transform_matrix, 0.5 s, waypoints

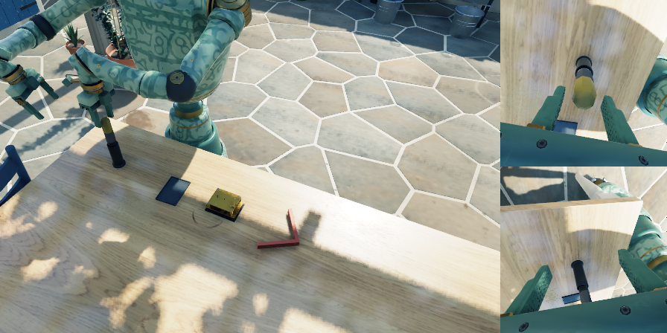R 407 -305 209, -21 33 -92, -96 -22 14, 90. L 385 -75 216, 0 -1 -100, -100 0 0, 50. Base. Camera 1052 728 983, -64 -26 -72, -41 91 3
right matrix: 0.155 -0.965 -0.212 0.407 -0.919 -0.219 0.327 -0.305 -0.362 0.144 -0.921 0.209; gripper: 0.090
left matrix: -0.001 -1.000 0.000 0.385 -1.000 0.001 -0.011 -0.075 0.011 0.000 -1.000 0.216; gripper: 0.050
base: 0.000 0.000 0.000

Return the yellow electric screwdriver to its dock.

right matrix: 0.155 -0.965 -0.212 0.407 -0.919 -0.219 0.327 -0.305 -0.362 0.145 -0.921 0.208
left matrix: 0.000 -1.000 -0.004 0.384 -1.000 0.000 -0.010 -0.075 0.010 0.004 -1.000 0.260
